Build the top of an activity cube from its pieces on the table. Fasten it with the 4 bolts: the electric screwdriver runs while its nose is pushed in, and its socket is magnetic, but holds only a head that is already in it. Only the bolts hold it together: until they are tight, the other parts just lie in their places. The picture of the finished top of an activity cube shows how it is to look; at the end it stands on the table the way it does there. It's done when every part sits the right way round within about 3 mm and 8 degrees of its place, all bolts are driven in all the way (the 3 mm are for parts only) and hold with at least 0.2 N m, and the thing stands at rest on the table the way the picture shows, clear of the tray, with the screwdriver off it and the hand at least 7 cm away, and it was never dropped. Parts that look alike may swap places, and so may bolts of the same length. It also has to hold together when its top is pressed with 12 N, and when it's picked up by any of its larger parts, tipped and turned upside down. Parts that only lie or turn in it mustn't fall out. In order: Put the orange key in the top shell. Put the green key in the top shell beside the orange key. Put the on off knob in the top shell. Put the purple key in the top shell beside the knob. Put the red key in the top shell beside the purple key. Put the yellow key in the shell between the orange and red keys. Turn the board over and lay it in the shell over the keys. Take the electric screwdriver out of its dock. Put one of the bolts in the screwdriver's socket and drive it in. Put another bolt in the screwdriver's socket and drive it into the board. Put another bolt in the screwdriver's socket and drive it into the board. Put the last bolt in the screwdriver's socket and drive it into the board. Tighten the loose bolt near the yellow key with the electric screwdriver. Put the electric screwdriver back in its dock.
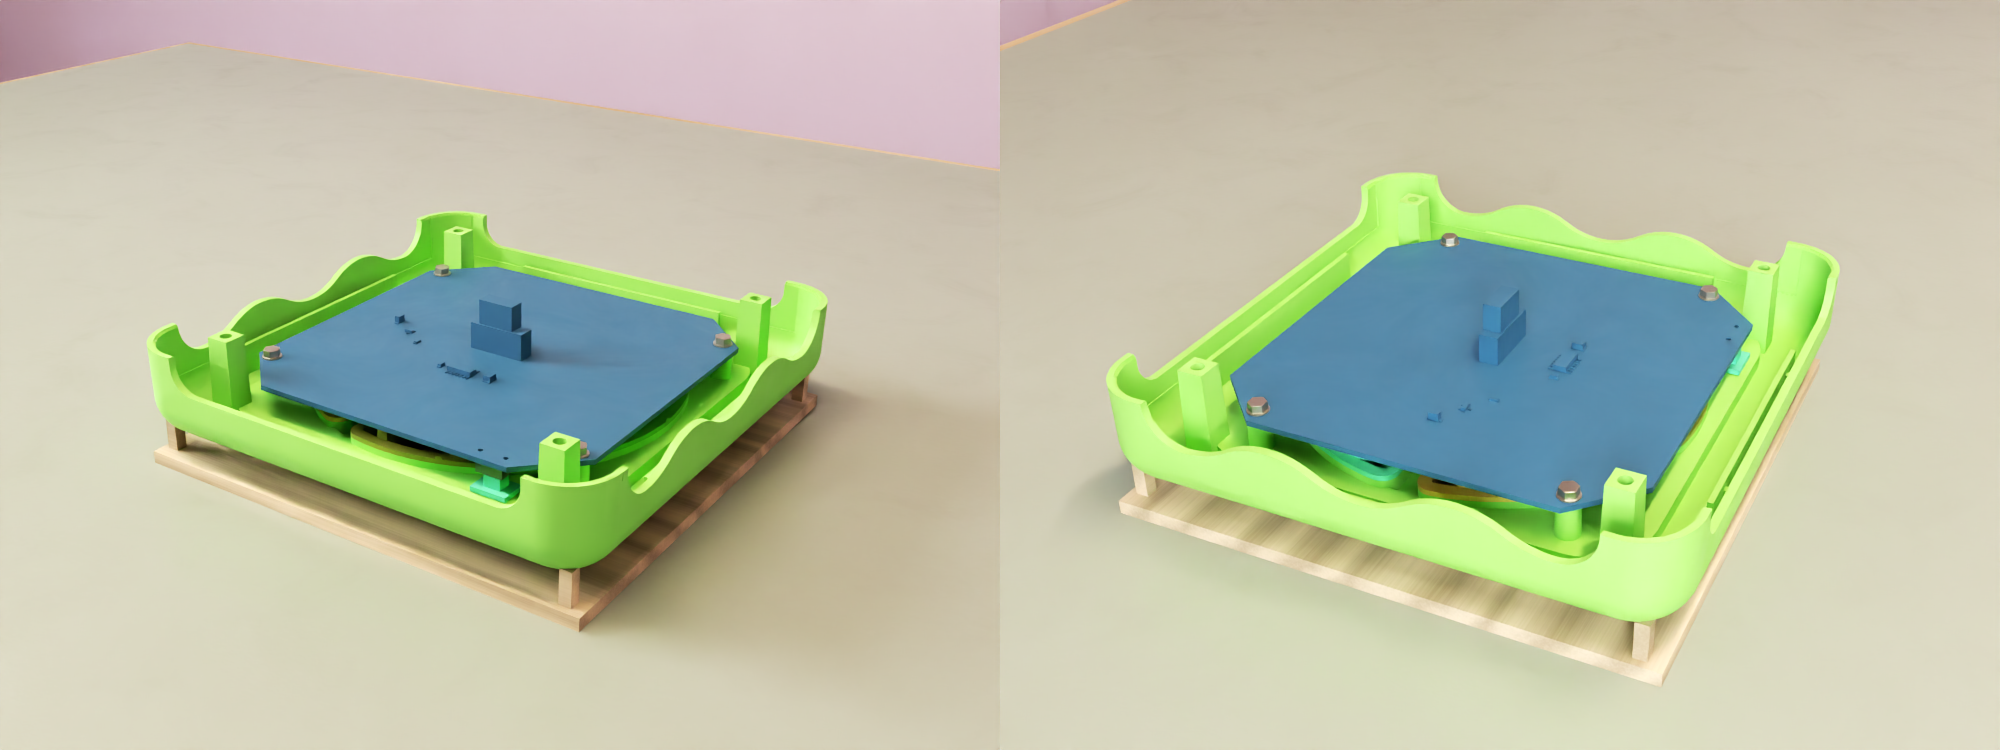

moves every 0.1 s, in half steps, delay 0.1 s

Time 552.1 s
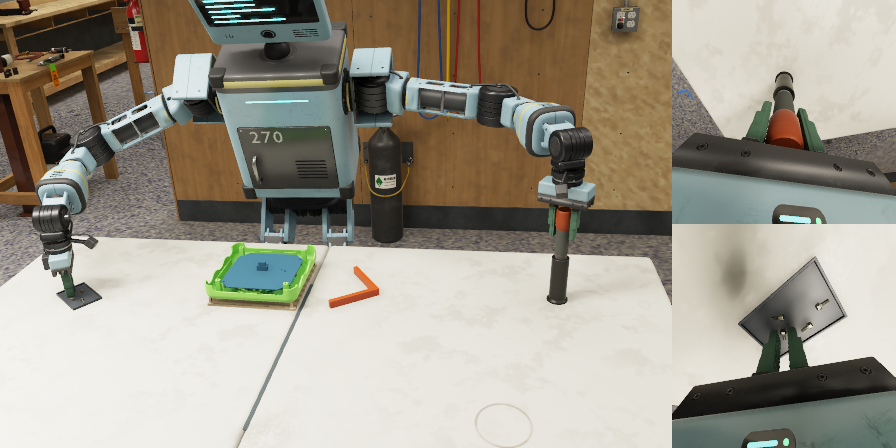C526 R314719625500600499529499404012e321642699 L620678586500600499422501563035e597620660

hold
R498502500
hold
R500502500
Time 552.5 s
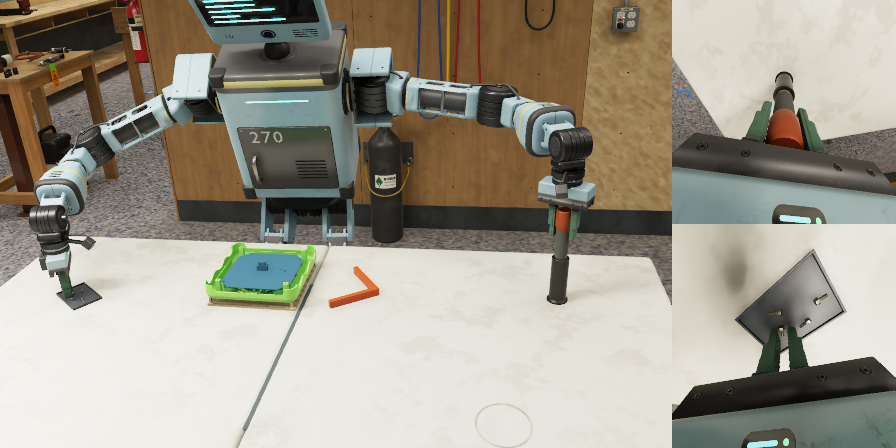C526 R313719625500600499529499404012e321642699 L620678586500600499422501563035e597620660

hold
hold
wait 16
R500500500500500500488
hold
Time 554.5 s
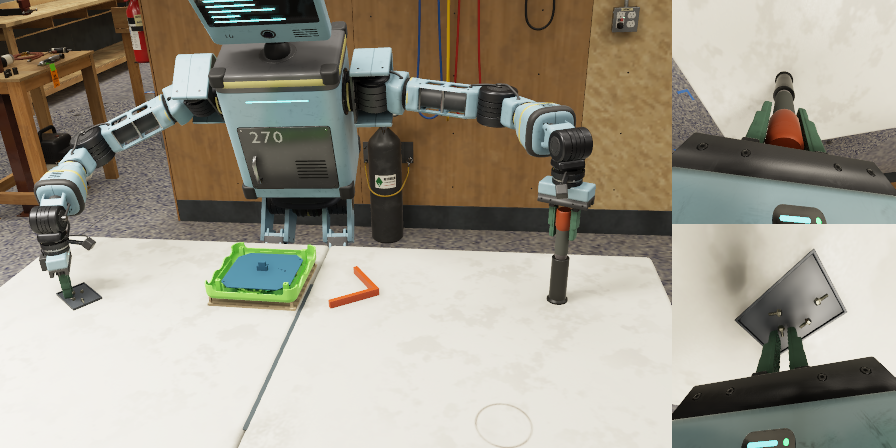C526 R313719625500600499529499404011e321643699 L620678586500600499422501563035e597620660

hold
hold
hold
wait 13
R500490500 L500490500
